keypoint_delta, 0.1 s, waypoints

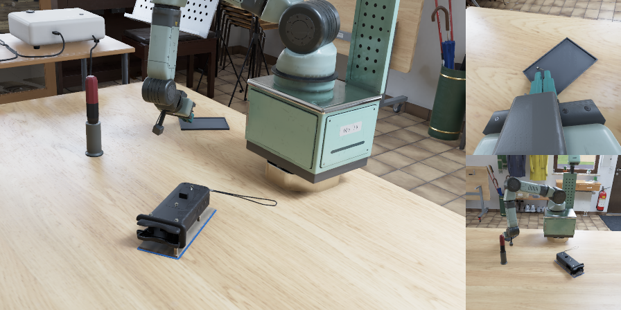R -101 615 1657, 31 59 75, 92 0 -38, 6. Camera 1405, 2 40 91, 100 -6 0

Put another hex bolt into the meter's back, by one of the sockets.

R500483496506501497495501501
